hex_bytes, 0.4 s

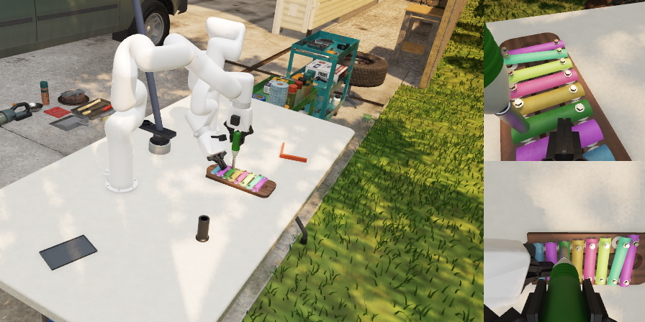R 84 834 1658, 1 100 1, 90 0 -43, 36. L 33 961 1641, 58 56 -59, -71 -1 -70, 0. Camera 1010, 6 49 87, 99 -12 0

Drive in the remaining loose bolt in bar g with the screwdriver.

800800800800800800B64800800800800800800FDE
